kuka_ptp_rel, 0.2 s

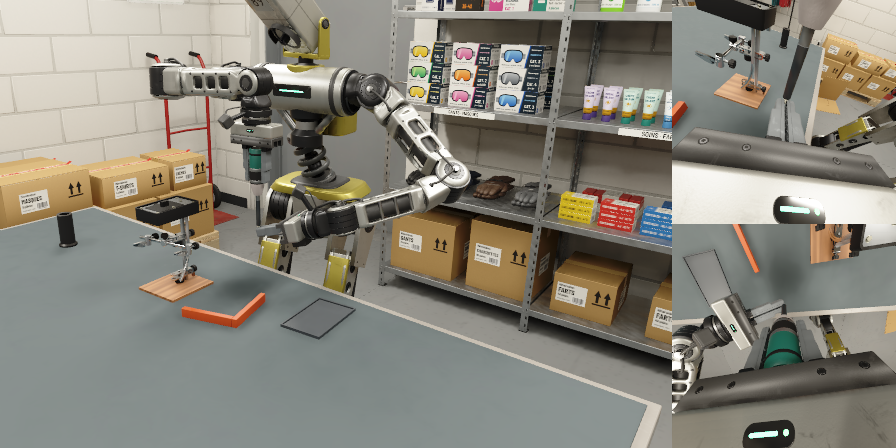R joints 95 1 -87 87 -85 93 -93, 383 81 265, 1 0 -100, 0 -100 0, 34. L joints 21 52 -46 102 -53 47 -87, 383 92 135, 8 -96 -28, -100 -8 0, 2. Torso joints 433. Base. Camera 1419 835 595, -83 -44 -33, -48 88 2

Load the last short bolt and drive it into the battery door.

R: PTP_REL {A1 -0.13, A2 -0.04, A3 -0.10, A4 0.02, A5 -0.13, A6 -0.12, A7 0.05}
R: GRIP(0.0)
L: PTP_REL {A1 -0.06, A2 -0.06, A3 0.06, A4 -0.05, A5 0.13, A6 0.04, A7 -0.04}
L: GRIP(0.0)
